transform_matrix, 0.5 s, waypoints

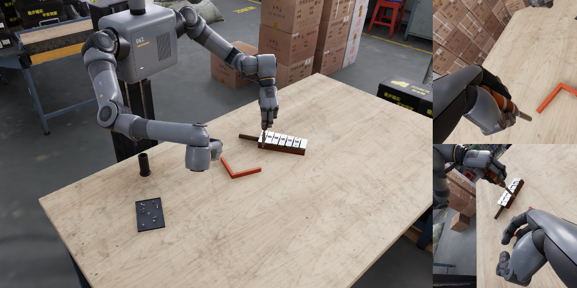R 528 -155 249, -90 32 -30, 43 81 -41, 3, tips 18 32 108, 25 60 109, 6 44 75, -13 40 67. L 596 128 221, 0 3 -100, -73 68 2, 21, tips 16 -27 123, 25 -65 124, 6 -65 125, -14 -43 56. Base. Camera 1245 -892 991, -53 60 -59, 75 66 -1
right matrix: -0.110 0.426 -0.898 0.528 0.494 0.807 0.322 -0.155 0.862 -0.408 -0.300 0.249; gripper: 0.003; thumb: 0.018 0.032 0.108; index: 0.025 0.060 0.109; middle: 0.006 0.044 0.075; ring: -0.013 0.040 0.067
left matrix: -0.682 -0.732 -0.005 0.596 -0.732 0.681 0.031 0.128 -0.019 0.025 -1.000 0.221; gripper: 0.021; thumb: 0.016 -0.027 0.123; index: 0.025 -0.065 0.124; middle: 0.006 -0.065 0.125; ring: -0.014 -0.043 0.056
base: 0.000 0.000 0.000

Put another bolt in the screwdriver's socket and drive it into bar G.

right matrix: -0.563 0.007 -0.826 0.505 0.284 0.941 -0.185 -0.186 0.776 -0.339 -0.532 0.284; index: 0.025 0.059 0.109
left matrix: -0.696 -0.718 -0.004 0.622 -0.718 0.695 0.028 0.243 -0.018 0.023 -1.000 0.213; gripper: 0.006; thumb: 0.019 -0.058 0.111; index: 0.024 -0.050 0.119; middle: 0.006 -0.049 0.118; ring: -0.013 -0.042 0.057
